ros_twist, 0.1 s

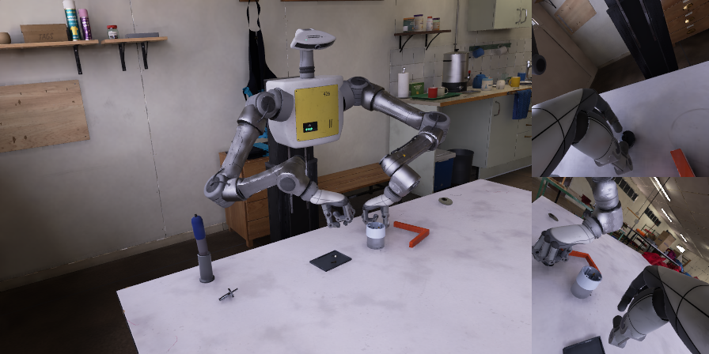R 579 -231 874, 15 21 -97, 56 79 26, 1, tips 18 38 122, 19 64 123, 7 47 80, -11 43 72. L 483 -3 772, 0 0 -100, 85 52 0, 7, tips 17 -34 122, 18 -68 124, 7 -47 81, -11 -44 71. Base. Camera 1555 -982 1427, -85 43 -29, 47 88 -7

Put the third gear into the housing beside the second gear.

right_twist: {linear: {x: 0.000, y: 0.000, z: 0.000}, angular: {x: 0.00, y: 0.00, z: 0.00}}
right_gripper: {position: 0.001}
right_thumb: {thumb_x: 0.000, thumb_y: 0.000, thumb_z: 0.000}
right_index: {index_x: 0.000, index_y: 0.000, index_z: 0.000}
right_middle: {middle_x: 0.000, middle_y: 0.000, middle_z: 0.000}
right_ring: {ring_x: 0.000, ring_y: 0.000, ring_z: 0.000}
left_twist: {linear: {x: 0.000, y: 0.000, z: 0.000}, angular: {x: 0.00, y: 0.00, z: 0.00}}
left_gripper: {position: 0.004}
left_thumb: {thumb_x: -0.009, thumb_y: 0.021, thumb_z: 0.001}
left_index: {index_x: -0.008, index_y: -0.029, index_z: 0.001}
left_middle: {middle_x: -0.010, middle_y: 0.001, middle_z: -0.002}
left_ring: {ring_x: 0.000, ring_y: 0.000, ring_z: 0.000}
cmd_vel: {linear: {x: 0.000, y: 0.000}, angular: {z: 0.00}}
